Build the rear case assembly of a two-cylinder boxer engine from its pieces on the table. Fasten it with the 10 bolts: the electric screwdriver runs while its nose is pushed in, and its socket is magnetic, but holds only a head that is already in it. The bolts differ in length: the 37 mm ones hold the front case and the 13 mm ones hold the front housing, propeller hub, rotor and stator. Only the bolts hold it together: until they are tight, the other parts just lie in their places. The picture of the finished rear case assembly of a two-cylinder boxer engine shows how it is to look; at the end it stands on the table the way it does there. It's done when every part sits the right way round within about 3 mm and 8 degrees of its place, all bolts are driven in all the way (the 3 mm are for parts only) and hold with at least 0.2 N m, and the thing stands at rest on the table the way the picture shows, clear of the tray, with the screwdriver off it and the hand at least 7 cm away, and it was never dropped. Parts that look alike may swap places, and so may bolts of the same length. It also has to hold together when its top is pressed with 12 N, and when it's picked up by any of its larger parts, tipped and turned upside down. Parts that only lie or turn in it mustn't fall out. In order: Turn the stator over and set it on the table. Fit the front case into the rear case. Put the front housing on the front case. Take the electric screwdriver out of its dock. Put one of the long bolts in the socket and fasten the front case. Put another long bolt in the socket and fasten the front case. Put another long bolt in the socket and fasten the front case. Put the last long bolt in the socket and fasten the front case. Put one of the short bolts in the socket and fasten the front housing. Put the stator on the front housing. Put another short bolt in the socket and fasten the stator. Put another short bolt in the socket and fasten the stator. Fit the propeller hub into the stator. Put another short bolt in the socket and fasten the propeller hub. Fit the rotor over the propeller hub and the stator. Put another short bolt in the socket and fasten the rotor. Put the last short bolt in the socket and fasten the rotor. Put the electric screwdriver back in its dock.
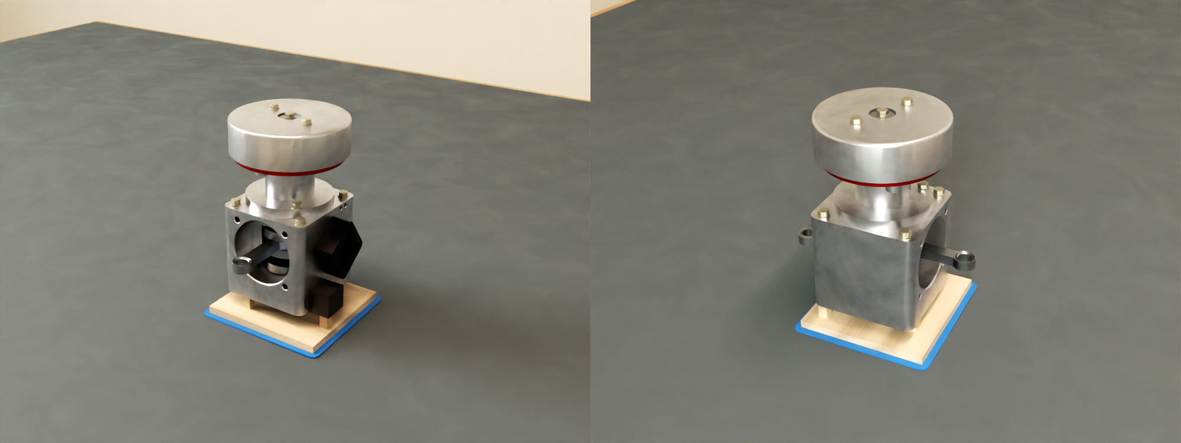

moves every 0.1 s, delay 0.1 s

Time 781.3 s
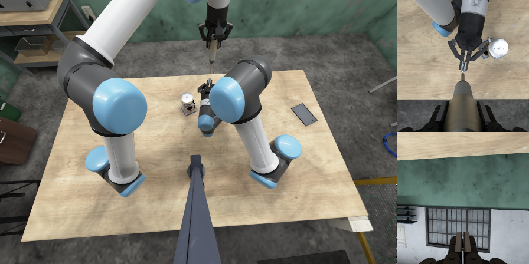C568 R516661392511507599401500511002 L516609395499600501400499494037

R501501501506500499500
R500501500503500500500
hold
hold
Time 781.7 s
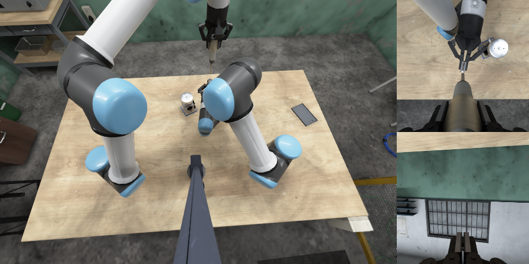C568 R516662392511499599401500511002 L516609395499600501400499494037

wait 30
L500502500
L501507500
L501511499
L500513499
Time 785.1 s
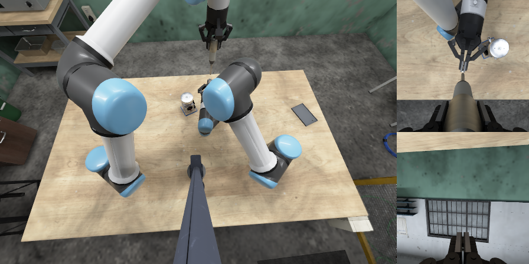C568 R516662392511499599401500511002 L516610395499600501400499494037

L500511500
L500508500
R500499500 L500504500
L499503499
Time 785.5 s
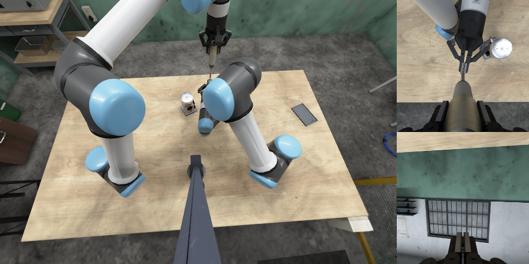C568 R516662392511499599401500511002 L517616395499600501400499494037

L500502500
L500500500
hold
L500500500
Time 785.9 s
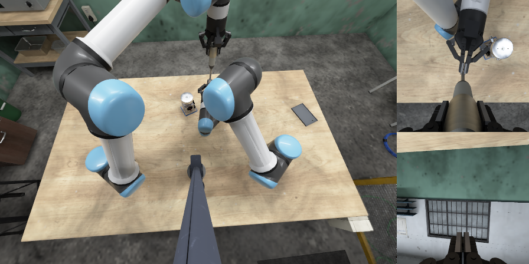C568 R516662392511500599401500511002 L517617395499600501400499494037

hold
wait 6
R500499500501500500500
L500502500
L500503499
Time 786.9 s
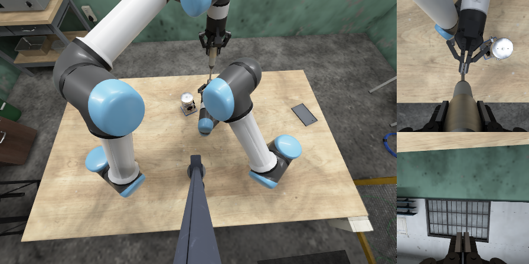C568 R516662392511499599401500511002 L517617395499600501400500494037

L500504499
L500504499
hold
L499504499
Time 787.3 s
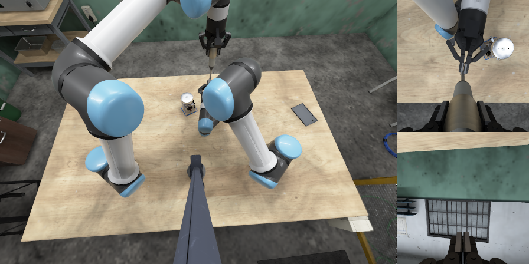C568 R516662392511499599401500511002 L517617394499600502400500494037

hold
hold
hold
L500502500
L500499500
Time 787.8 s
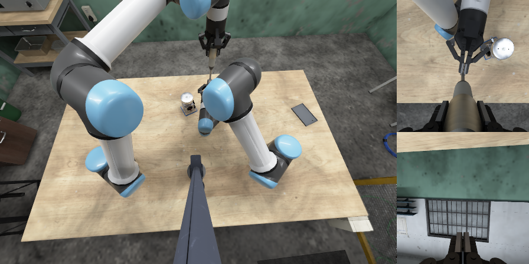C568 R516662392511499599401500511002 L516618394500600502400500494037

L500498500
L500499500
hold
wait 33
R500500500500500500514
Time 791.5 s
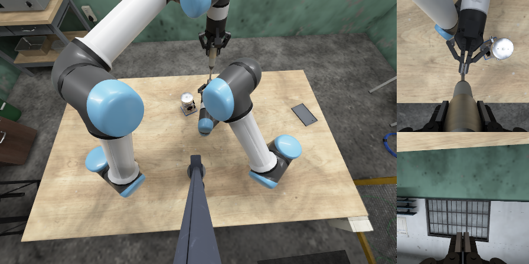C568 R516661392511499599401500511002 L516617394500600502400500494037

R500500500500500500508
hold
hold
hold
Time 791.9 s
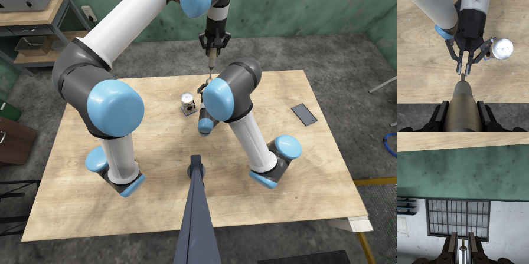C568 R516661392511499599401500511014 L516618394499600501400499494037

R499501497
R499501494
R499500488
R500500485 L499499499
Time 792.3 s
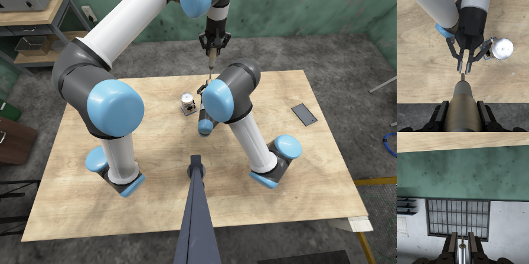C568 R516662390511499599401500511014 L516617394499600501400499494037

R505502488498502501500 L494499496
R513505495496503503500 L488500493
R524507505495504505500 L479501489
R532509515493505506500 L470501484
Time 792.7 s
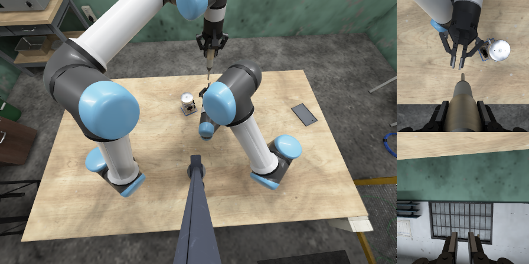C568 R520663386514503599401497514014 L513618392499600501400500494037

R536510520492506507500 L464501481
R538511521491507507503 L460502479
R540511521491507507503 L459503477
R541510519491506508500 L460502478
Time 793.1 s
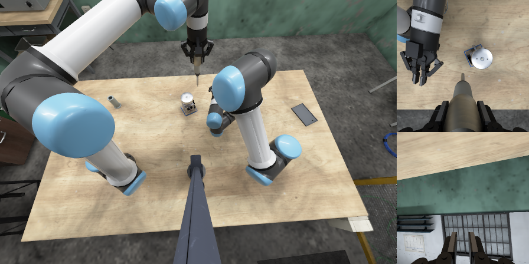C568 R536668395522516596404489524017 L496619383500600502400500494037

R542509515491506508496 L462504479
R542508510491506507500 L467505482
R543507507491507507500 L477508487
R545507506491507508505 L486510493
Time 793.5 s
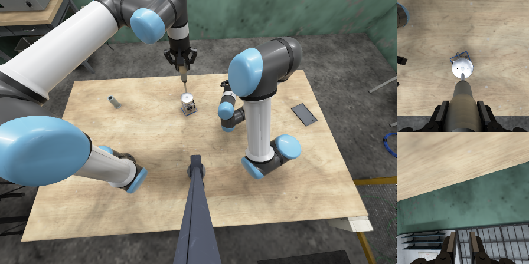C568 R555672401529531591408482535017 L481622375500600502400500494037

R546507504491507508500 L494510497
R546506503491506508500 L499507499
R546506504491506508500
R546507504492507508500 L500499500
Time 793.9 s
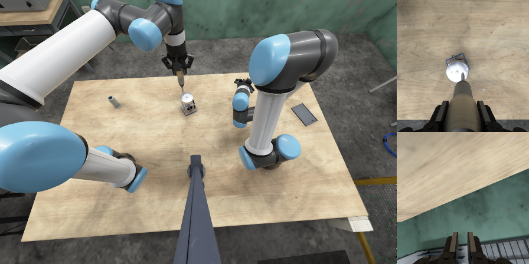C568 R575675403533547582415476547012 L478626374499600501400500494037

R545507503492507507500
R546507502491506507500 L500499500
R544507500491506508500
R544506496491507508503
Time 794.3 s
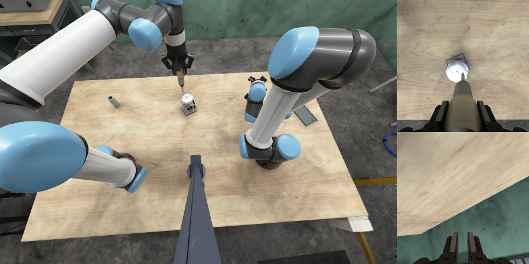C568 R596678405534560572423474558012 L478626374500600501400500494037

R543506492492507507503
R542506488492507507503
R543506486491507507503
R543505485491506508503
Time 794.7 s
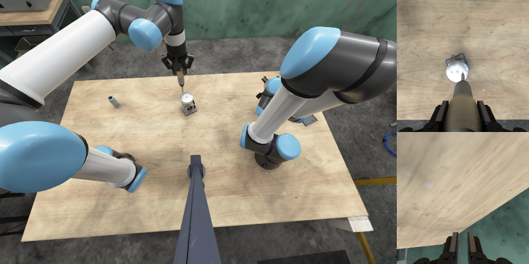C568 R614681401533572561433473569015 L478626374500600501400500494037

R543505484491507508496
R543505483491507507500
R543506483491507507500
R543506484491507507500
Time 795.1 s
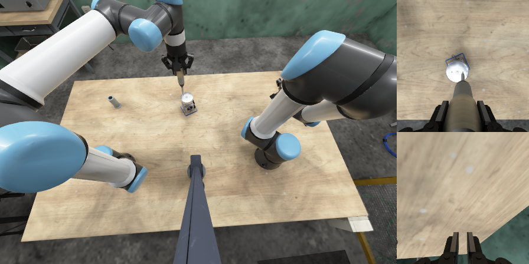C568 R634684394529583548443475578011 L478626374500600501400500494037

R543505484491507507500
R542505483491507507500
R541505482491507507500
R539506479491507507503
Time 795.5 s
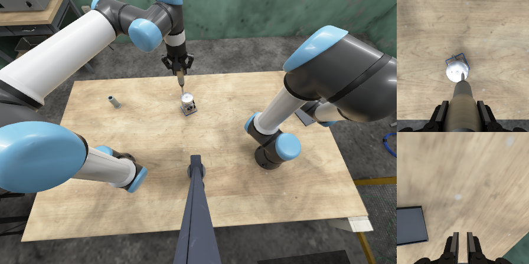C568 R652687386522591534454479587011 L478626374500600501400500494037

R536507475491507507500
R534507471491506506500
R532507469491506506496
R530508468491507507500
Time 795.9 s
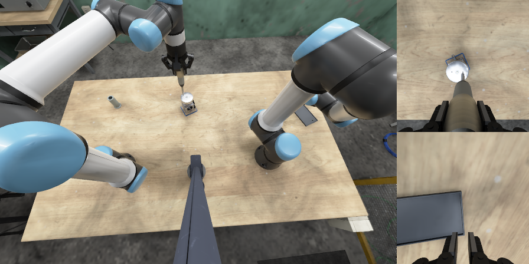C568 R668690374514597520465486593014 L478626374500600501400500494037

R530508466491507507500
R529508466491507507500
R527508469492506507500
R523507474493505506500
